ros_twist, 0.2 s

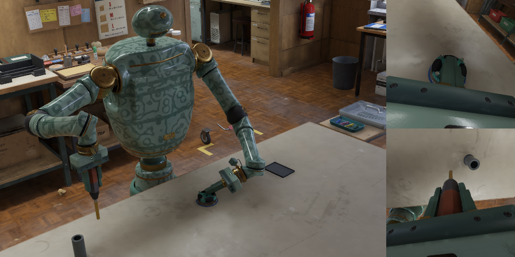R 432 -487 1020, 0 0 -100, 12 -99 0, 32. L 435 -22 805, -34 -88 -33, -93 36 -1, 0. Base. Camera 1682 -1003 1797, -73 54 -41, 61 79 -4

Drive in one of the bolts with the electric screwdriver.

right_twist: {linear: {x: 0.001, y: 0.229, z: -0.012}, angular: {x: -0.03, y: -0.01, z: 0.57}}
right_gripper: {position: 0.021}
left_twist: {linear: {x: 0.000, y: 0.000, z: 0.000}, angular: {x: 0.00, y: 0.00, z: 0.00}}
left_gripper: {position: 0.000}
cmd_vel: {linear: {x: 0.000, y: 0.000}, angular: {z: 0.00}}
